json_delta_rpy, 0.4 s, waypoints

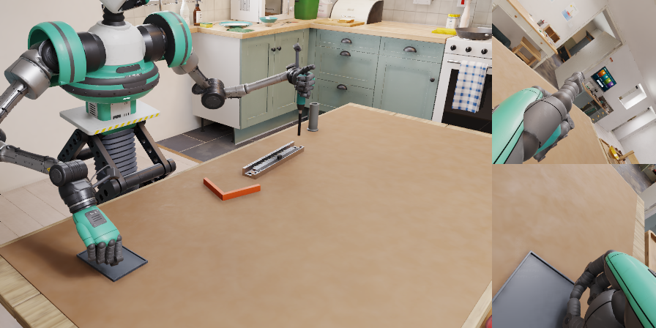R 534 -399 24, -4 -4 -100, 100 3 -5, 0, tips 18 41 106, 19 53 108, 7 45 63, -11 43 56, -22 42 51. L 445 413 280, 12 -99 3, -99 -12 -1, 0, tips 65 -96 79, 21 -45 80, 5 -43 80, -11 -36 77, -29 -49 77. Base. Camera 1334 -843 658, -60 69 -41, 75 66 1

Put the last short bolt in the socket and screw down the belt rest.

{"right": {"position": {"x": -0.1, "y": 0.3, "z": 3.4}, "rotation": {"roll": 0.1, "pitch": 0.0, "yaw": 0.0}, "thumb": {"thumb_x": 2.0, "thumb_y": 15.0, "thumb_z": -9.0}, "index": {"index_x": 4.0, "index_y": -16.1, "index_z": -12.9}, "middle": {"middle_x": -0.1, "middle_y": -0.2, "middle_z": 0.2}, "ring": {"ring_x": -0.2, "ring_y": 0.2, "ring_z": -0.2}, "little": {"little_x": 0.4, "little_y": 0.0, "little_z": -0.1}}, "left": {"position": {"x": -0.2, "y": -0.3, "z": 0.5}, "rotation": {"roll": 0.5, "pitch": 0.1, "yaw": 0.0}, "thumb": {"thumb_x": -0.2, "thumb_y": 0.1, "thumb_z": 0.4}, "index": {"index_x": 0.0, "index_y": 0.1, "index_z": -2.5}, "middle": {"middle_x": 0.1, "middle_y": -1.0, "middle_z": -3.0}, "ring": {"ring_x": 0.0, "ring_y": -0.8, "ring_z": -4.3}, "little": {"little_x": 0.1, "little_y": 0.2, "little_z": -0.4}}}
